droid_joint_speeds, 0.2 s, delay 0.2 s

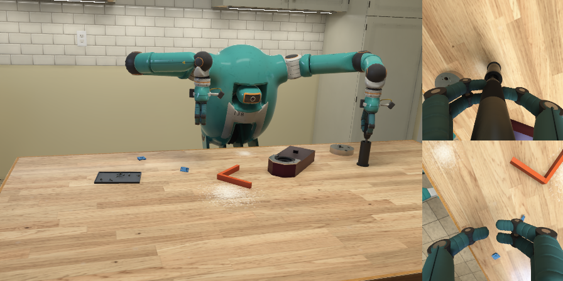R joints 86 88 -47 117 99 -95 70, 446 -301 152, 0 1 -100, 95 -31 -1, 10, tips 0 -14 130, 12 13 131, -12 13 131. L joints 111 75 -83 82 -80 88 5, 577 334 130, -3 2 -100, 90 -44 -3, 19, tips 0 21 129, 12 -17 130, -12 -15 130. Torso joints 390. Base. Camera 1914 -671 527, -92 26 -28, 26 97 4

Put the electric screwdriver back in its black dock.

[0.00, 0.00, 0.00, 0.00, 0.00, 0.00, 0.00, 0.92, 0.000, 0.000, 0.000, 0.000, 0.000, 0.000, 0.000, 0.000, 0.000, 0.00, -0.01, 0.00, -0.01, 0.00, 0.00, 0.00, 0.97, 0.000, -0.002, -0.008, 0.000, 0.000, 0.000, 0.000, 0.000, 0.000, 0.000, 0.000, 0.000, 0.00]
